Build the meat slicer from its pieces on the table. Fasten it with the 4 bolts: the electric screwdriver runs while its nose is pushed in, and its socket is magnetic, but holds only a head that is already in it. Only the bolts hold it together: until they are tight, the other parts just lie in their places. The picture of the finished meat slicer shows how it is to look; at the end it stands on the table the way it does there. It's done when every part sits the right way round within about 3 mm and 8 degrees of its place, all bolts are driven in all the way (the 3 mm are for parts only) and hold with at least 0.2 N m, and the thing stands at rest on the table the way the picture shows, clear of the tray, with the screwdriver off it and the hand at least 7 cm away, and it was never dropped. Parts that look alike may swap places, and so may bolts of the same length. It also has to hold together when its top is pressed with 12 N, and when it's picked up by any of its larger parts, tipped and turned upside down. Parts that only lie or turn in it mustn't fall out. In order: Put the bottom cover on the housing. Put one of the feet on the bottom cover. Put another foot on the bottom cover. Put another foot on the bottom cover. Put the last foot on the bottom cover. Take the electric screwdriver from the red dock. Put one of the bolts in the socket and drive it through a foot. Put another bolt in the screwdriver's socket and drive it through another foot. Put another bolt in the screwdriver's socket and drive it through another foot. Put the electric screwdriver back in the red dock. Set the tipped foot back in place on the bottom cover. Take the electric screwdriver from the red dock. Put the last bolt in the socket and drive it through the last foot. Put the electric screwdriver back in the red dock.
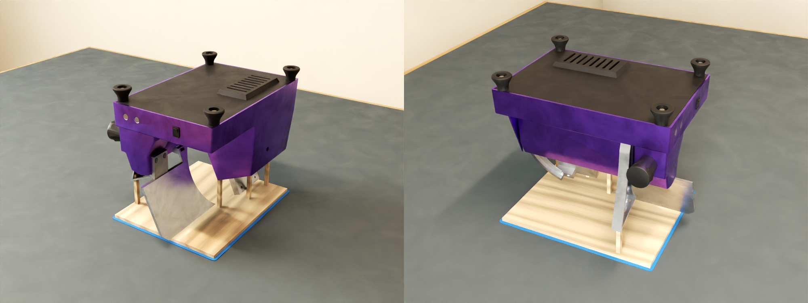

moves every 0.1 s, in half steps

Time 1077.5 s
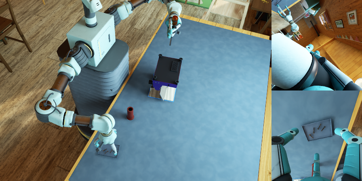C552 R465800387500600500443500582109t500437646i554531647m446531647e396726396 L553707514483500402598500483020t500480640i514487656m487493655e534712637

Lt500475478m499515497
Li496516497
Lt500471475i495517496
hold
Lt500471475m498515498
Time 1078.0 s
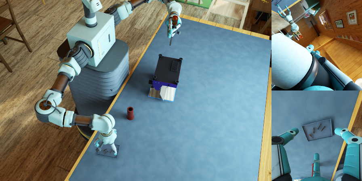C552 R465800387500600500443500582109t500437646i554531647m446531647e396726396 L553707514483500402598500483017t500483642i512488655m487493655e534712637

Lt500473476
hold
Lt500472475
Lt500470474i499515498
hold
Lt500471474
Rt500501500i499499500m501499500 Li498516497
R498498500500494500500 Lt500471474
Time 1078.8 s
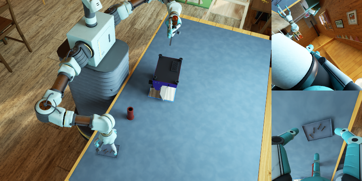C552 R465800387500600500443500582108t500438646i554531647m446531647e396726396 L553707514483500402598500483020t500482641i513488655m484491656e534712637

R498498498500486500500t500502500m500500499
R496500498500468500500i499499500m501499500e504508500 Lm501517497
R496502496500450500500t500506500i494496500m506497500 Lt500469473
R495504494500430500500t500509501i489494501m511494501 Lm502517496
R495502490500414500500t500510500i488493500m512493500 Lt500469473
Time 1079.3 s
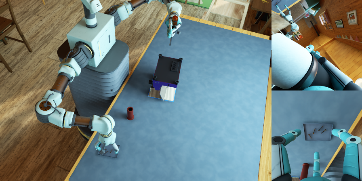C552 R464801386500600500421500561091t500445647i546526647m454527647e396727396 L553707514483500402598500483018t500483642i512488655m485492656e534712637

R495504490500402500500t500507500 Lt500470472
R493506491500396500500t500508499i492495499m508495499
R493506491500392500500t500507499i494496499m506496499 Lt500470472m500516497
R495506490500390498500t500511499i489494498m510494498
R495506488500390498500t500510499m509495498
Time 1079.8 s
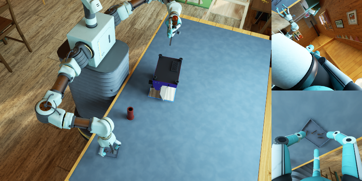C552 R464803383500600500400500491061t500459646i533519645m467519645e396728396 L553707514483500402598500483019t500480640i512488655m486493655e534712637

R495506488500390500500t500509498i491495498m509495499 Li500516498m499516497
R493506489500390500500i496498499m504498500 Lt500473475
R495506490500390500500t500503498i497498498m503498499 Li500516498
R495508490500390500500t500500499i500500499m501500499
R495508490500392498500t500501499i499499499m502499499
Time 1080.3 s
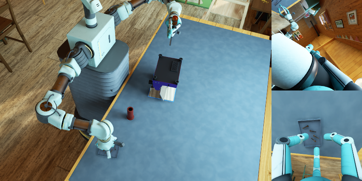C552 R463805381500600500435500424047t500466643i527515643m473515644e396728396 L553707514483500402598500483018t500484643i514487656m486493655e534712637

R495506490500392498500t500500499i500500499m500500499 Lt500469472i497517497
R495506490500392500500t500501499i499499499m501499499 Lm499515498
R495506490498392500500t500500499i500500499m500500499
R497506490498392500500t500501499i499500499m501500499 Lt500470472m499516498
R497506490500398500500t500500499i500501499m499501499 Lm500516497
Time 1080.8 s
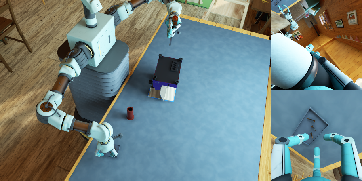C552 R462807379500600500497500400045t500467642i526515642m474515643e396728396 L553707514483500402598500483023t500482642i514487656m482490657e534712637

R497504490500408500500t500502498i499500498m501499498 Li497518497m502518496
R495502494500426500500t500500499i500500499m500500499 Li496518497m506520495
R498500496500446500500t500501499i499499499m501499499 Lm507521495
R498498498500466500500t500501499i499499499m501499499 Li495519496m508521494
Li493520495
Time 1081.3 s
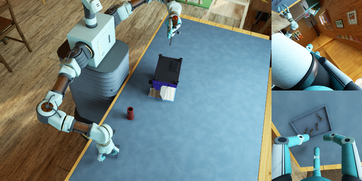C552 R462808378500600500546500411043t500469640i525514640m475514641e397728396 L553707514483500402598500483024t500481641i515486656m482491656e534712637

Rt500501499m501500499 Lm507520494
Ri499500499m501500499 Lm502518495
Rt500500499 Lt500472474m508520493
Rt500500499m500500499 Li499516497m502518495
Rt500500499i500500499m500500499 Lt500472474m507520492
Ri500499498m500500498 Lm502517494
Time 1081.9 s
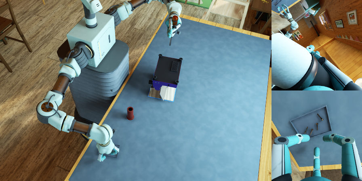C552 R462808377500600500548500412040t500470638i523514638m476514639e397728396 L553707514483500402598500483016t500482641i510489654m487493655e534712637

Rt500501498m501500498 Lm503518493
Rt500502497i499499497m501499497 Lm499515495
Rt500504495i496498492m504497492 Lm496514497
Rt500509494i492496492m507496492 Li500516498m494513499
Rt500513495i490494494m510494494 Lm492512500
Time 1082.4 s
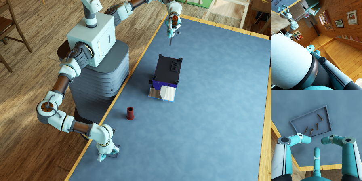C552 R462808377500600500548500412030t500475632i519511631m481511631e397728396 L553707514483500402598500483014t500481641i511489655m491496651e534712637

Rt500510497i493496498m507496497 Li501515498m492512500
Rt500505499m504498499 Li501515498m493512500
Ri498499500m502499500 Lm493512500
Rt500502500i498499500m502499500
Rt500502500i498499500m502499500
Rt500503500i497499500m503499500 Lt500473475
Rt500503500i497499500m503499500
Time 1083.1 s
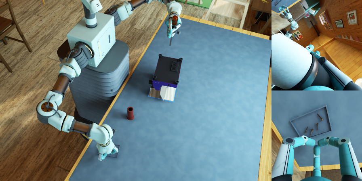C552 R462808377500600500548500412009t500487630i510506629m490506629e397728396 L553707514483500402598500483019t500481641i512488655m486492654e534712637

Rt500503500i497498500m503498500
Rt500503500
Rt500496503i505502504m496502504 Li501516498
Rm495503504 Lm496515499
Rt500496502 Lt500474476
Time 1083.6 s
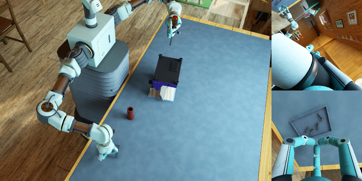C552 R462808377500600500548500412012t500485632i512507632m488507632e397728396 L553707514483500402598500483021t500481641i513487655m483491656e534712637

hold
Lm498516498
Lm498516498
Lm498515498
Lt500475478m500517497
Lm502518497
Li500516498
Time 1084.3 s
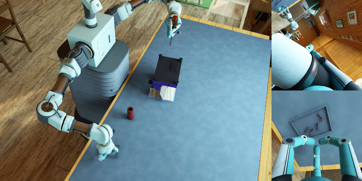C552 R462808377500600500548500412013t500485632i513507632m487507632e397728396 L553707514483500402598500483022t500486645i513487655m479488657e534712637

Lt500471475m503518497
Lt500470474m503518496
Lt500471474i498517497
Lm502518496
Li497518497m503518496
Lt500475477
Lt500476478
R498500504 Li498517497
